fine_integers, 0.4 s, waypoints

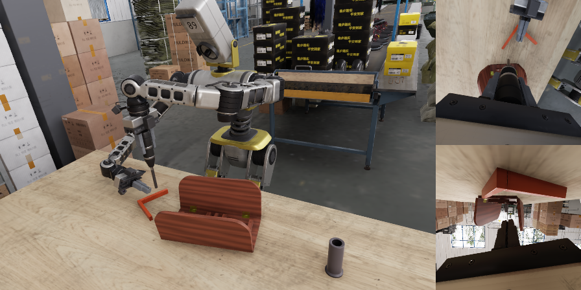R 459 -129 838, -3 96 -27, -96 -10 -26, 2. L 487 -41 1052, 0 0 -100, -100 0 0, 38. Base. Camera 1087 664 1462, -74 -52 -43, -53 84 -10
45915,-12898,83796,-15677,11500,9116,174,48680,-4060,105214,22215,-22208,-49,3752,0,0,0

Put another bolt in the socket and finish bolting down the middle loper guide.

48976,-7136,84624,-12358,12006,12171,0,48680,-4905,104007,22478,-21970,53,0,-3,2,3
